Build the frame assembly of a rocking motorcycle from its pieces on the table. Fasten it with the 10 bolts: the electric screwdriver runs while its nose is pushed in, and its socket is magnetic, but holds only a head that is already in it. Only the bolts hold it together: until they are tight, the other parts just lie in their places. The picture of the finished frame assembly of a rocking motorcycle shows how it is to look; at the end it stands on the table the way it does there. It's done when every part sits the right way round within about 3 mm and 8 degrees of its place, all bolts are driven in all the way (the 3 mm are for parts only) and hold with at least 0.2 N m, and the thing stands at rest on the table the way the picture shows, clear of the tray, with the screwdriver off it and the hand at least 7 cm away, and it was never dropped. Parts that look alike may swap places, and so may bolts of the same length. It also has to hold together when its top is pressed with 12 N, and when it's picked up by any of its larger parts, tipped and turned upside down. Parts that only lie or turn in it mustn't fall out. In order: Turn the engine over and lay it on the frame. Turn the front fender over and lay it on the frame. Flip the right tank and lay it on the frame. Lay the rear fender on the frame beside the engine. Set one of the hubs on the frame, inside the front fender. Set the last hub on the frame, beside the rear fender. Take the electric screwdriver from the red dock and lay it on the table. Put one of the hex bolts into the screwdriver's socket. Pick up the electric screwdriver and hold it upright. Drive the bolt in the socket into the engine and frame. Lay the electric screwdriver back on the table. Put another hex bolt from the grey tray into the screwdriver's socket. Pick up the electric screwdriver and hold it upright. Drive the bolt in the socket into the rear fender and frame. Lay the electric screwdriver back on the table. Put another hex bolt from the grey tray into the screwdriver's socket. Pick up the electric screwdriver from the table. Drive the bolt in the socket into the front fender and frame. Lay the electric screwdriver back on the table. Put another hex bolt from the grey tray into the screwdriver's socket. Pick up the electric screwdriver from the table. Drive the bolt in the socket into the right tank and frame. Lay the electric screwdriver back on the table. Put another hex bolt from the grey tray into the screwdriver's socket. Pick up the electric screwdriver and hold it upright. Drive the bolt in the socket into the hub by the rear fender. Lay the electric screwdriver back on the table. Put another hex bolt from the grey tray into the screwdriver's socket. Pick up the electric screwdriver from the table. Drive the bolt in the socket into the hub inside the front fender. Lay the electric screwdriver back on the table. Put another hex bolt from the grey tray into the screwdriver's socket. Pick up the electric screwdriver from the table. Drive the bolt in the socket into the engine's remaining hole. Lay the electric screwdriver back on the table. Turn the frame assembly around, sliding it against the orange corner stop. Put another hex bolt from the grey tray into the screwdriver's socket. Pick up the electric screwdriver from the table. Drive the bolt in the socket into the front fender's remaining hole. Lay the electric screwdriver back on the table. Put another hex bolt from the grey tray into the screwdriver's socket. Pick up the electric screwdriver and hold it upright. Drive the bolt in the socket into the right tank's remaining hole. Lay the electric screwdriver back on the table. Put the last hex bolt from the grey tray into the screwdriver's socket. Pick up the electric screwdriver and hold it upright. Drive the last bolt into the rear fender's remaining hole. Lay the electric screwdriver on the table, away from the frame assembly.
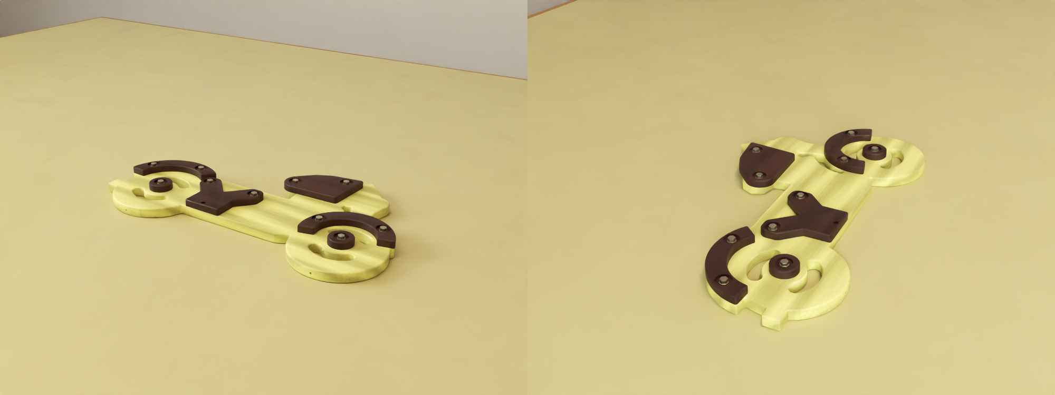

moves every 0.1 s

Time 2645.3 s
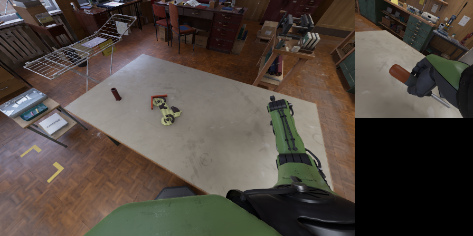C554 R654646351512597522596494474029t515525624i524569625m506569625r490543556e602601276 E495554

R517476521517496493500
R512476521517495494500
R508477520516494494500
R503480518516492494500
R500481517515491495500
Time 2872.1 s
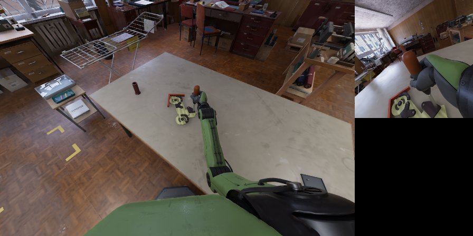C554 R526630391439546565569490572002t515545622i523562623m506560623r490544557e545628272 E495554

hold
hold
R499510500
Rm500493497
R499511500
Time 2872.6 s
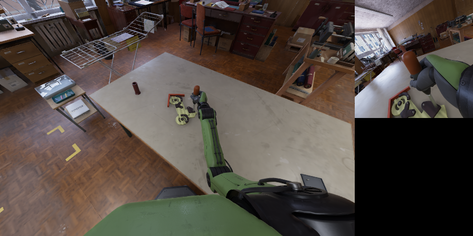C554 R526630391439546565569490572002t515545622i523562623m506560623r490544557e545628272 E495554

hold
hold
hold
hold
hold
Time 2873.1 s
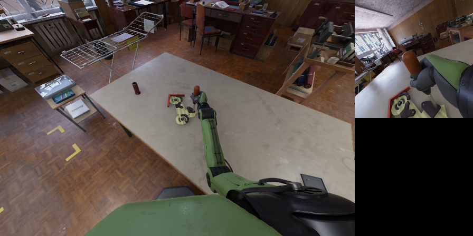C554 R526630391439546565569490572002t515545622i523562623m507560623r490544557e545628272 E495554

hold
hold
R499511500
hold
Rt496518492
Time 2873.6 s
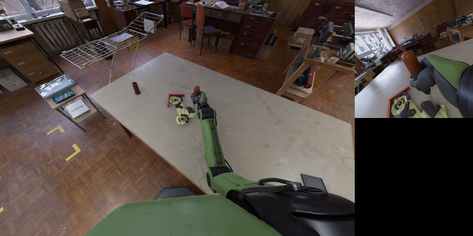C554 R526630391439546565569490572002t515545622i523562623m507560623r490544557e545628272 E495554

hold
R499511500
hold
hold
R499511500
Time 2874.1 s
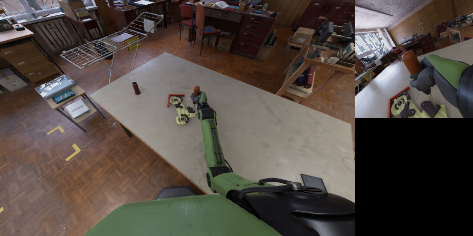C554 R526630391439546565569490572002t515545622i523562623m507560623r490544557e545628272 E495554

hold
R499511500
hold
Rt497518492
Rt497517492
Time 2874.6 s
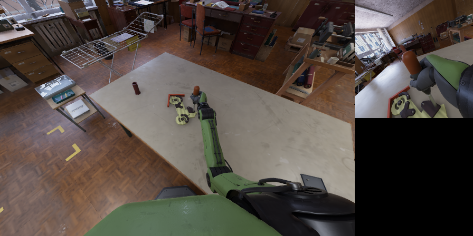C554 R526631391439546565569490572002t515545622i523563623m507560624r490544556e545628272 E495554

R500512500
Rt497518491
R499511500t496517492
hold
Rt496516493
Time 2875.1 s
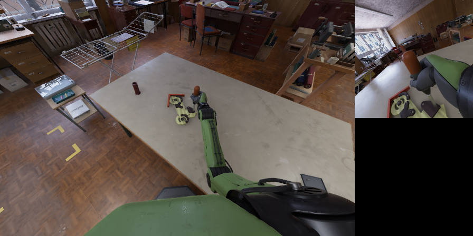C554 R526631391439546565569490572001t516545622i523563623m507560624r490544556e545628272 E495554

R499512501
hold
R499511500t496517492
hold
hold
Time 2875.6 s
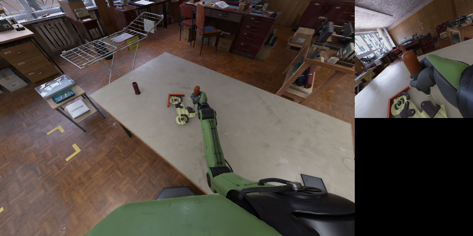C554 R526631391439546565569490572001t516545622i523563623m507560624r490544556e545628272 E495554

R498512500
hold
hold
hold
hold
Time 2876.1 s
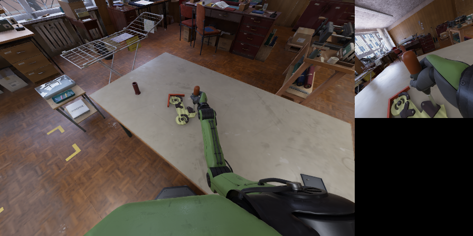C554 R526631391439546565569490572001t516545622i523563623m507560624r490544556e545628272 E495554

Rm499493496
hold
hold
hold
hold
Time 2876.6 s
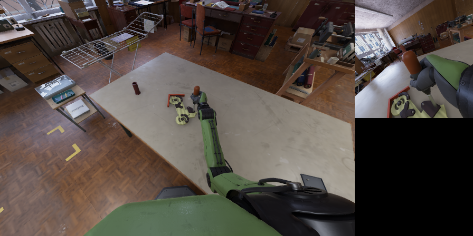C554 R526631391439546565569489572001t516545622i523563623m507560623r490544556e545628272 E495554

hold
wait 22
R499511500
R499508500499500501500
R498506502i500494498
R497506504497500500500
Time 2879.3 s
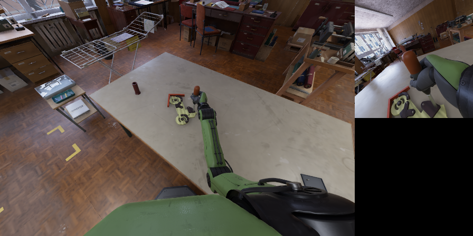C554 R526630391439546565569490572001t516545622i523563623m507560623r490544556e545628272 E495554

R497506506495500499500t496516493
R496507507494499498500
R496507507494499498500i499495499
R496507507494499498500t496517492
R496508507493499498500
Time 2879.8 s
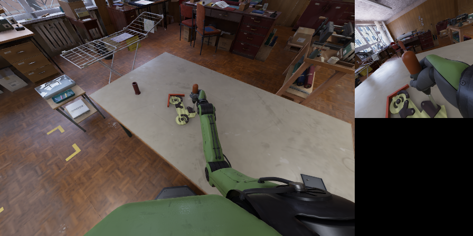C554 R525631394440553560568493573001t515545622i523562622m507560623r490544556e544626277 E495554

R496507508493499499500
R496508508493499499500
R496508508493499498500
R496508507493499498500
R496508507493499498500
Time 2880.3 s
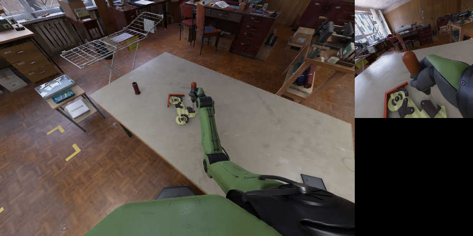C554 R524632398441562552566500575001t516545622i523563623m507560623r490544556e542622284 E495554

R496508507494499498500
R496509507494499498500
R496509507493499499500
R496509506493499499500m499493497
R496509506494499498500
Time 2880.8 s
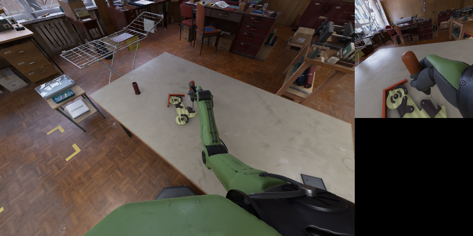C554 R522633402443570543564506576001t515545622i523563623m506560623r490544556e541617291 E495554

R496508505494499499500
R497508504494499499500
R497508504494499499500
R497505503496499499500
R497499501
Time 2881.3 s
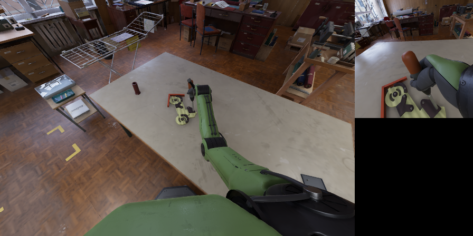C554 R521634404444575535563511577001t515545622i523563623m506560624r490544556e540613296 E495554

R498492501
R497487504
R497484506
R498490503500500500500
hold
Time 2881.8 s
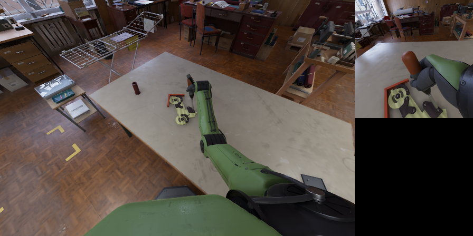C554 R520630406443575534562512577001t515545622i523563623m506560624r490544557e539610299 E495554

hold
hold
hold
hold
hold
hold
hold
hold
hold
hold
Rm499492496
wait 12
Rt497516493
hold
hold
Rt497517492
hold
hold
hold
hold
hold
hold
hold
hold
hold
hold
hold
Rm500492495
hold
